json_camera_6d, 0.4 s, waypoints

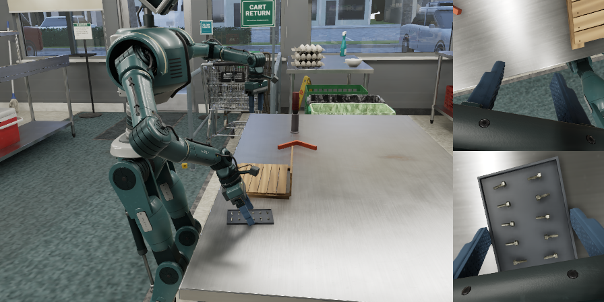R 76 201 1338, 46 84 27, -2 32 -95, 96. L 129 -183 1809, 2 95 31, -61 26 -75, 56. Base. Camera 631, -2 -95 -32
{"right": {"position": [0.076, 0.201, 1.338], "rotation": [0.887, -0.432, -0.165, -0.023, 0.316, -0.948], "gripper": 0.096}, "left": {"position": [0.129, -0.183, 1.809], "rotation": [0.789, 0.179, -0.588, -0.614, 0.258, -0.746], "gripper": 0.056}, "base": [0.000, 0.000, 0.000]}

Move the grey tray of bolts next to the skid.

{"right": {"position": [0.075, 0.205, 1.340], "rotation": [0.887, -0.432, -0.166, -0.024, 0.317, -0.948], "gripper": 0.110}, "left": {"position": [0.129, -0.183, 1.809], "rotation": [0.789, 0.179, -0.588, -0.614, 0.258, -0.746], "gripper": 0.056}, "base": [0.000, 0.000, 0.000]}
